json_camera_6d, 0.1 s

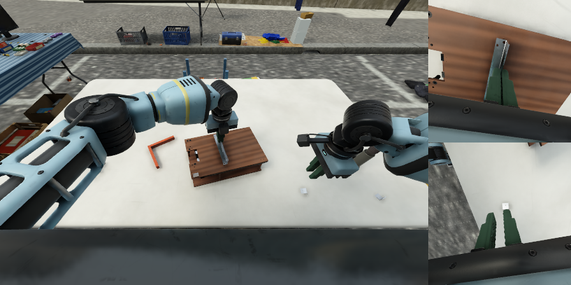R 301 90 466, 1 62 79, -1 -79 62, 14. L 25 -14 626, 0 62 79, 97 -20 15, 0. Base. Camera 604, 0 -62 -78
{"right": {"position": [0.301, 0.090, 0.466], "rotation": [-1.000, 0.009, 0.002, -0.006, -0.787, 0.618], "gripper": 0.014}, "left": {"position": [0.025, -0.014, 0.626], "rotation": [-0.249, -0.761, 0.599, 0.968, -0.196, 0.153], "gripper": 0.000}, "base": [0.000, 0.000, 0.000]}

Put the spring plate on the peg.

{"right": {"position": [0.301, 0.090, 0.466], "rotation": [-1.000, 0.009, 0.002, -0.005, -0.787, 0.617], "gripper": 0.014}, "left": {"position": [0.025, -0.010, 0.634], "rotation": [-0.250, -0.759, 0.601, 0.968, -0.197, 0.154], "gripper": 0.000}, "base": [0.000, 0.000, 0.000]}
